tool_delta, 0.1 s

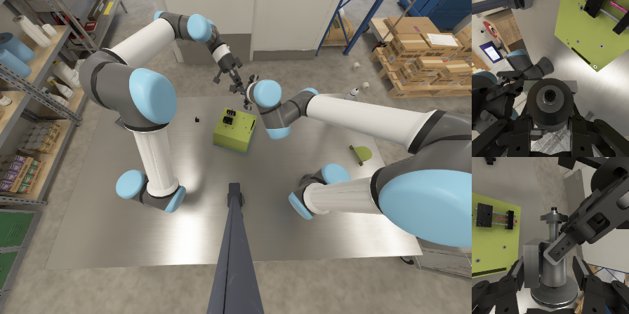R 54 549 548, -15 70 70, 19 -68 71, 64. L 31 556 581, 55 51 -66, 11 74 67, 38. Camera 840, 0 92 39, 100 0 0

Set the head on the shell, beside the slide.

R500499479500500500500 L500499499500500500462
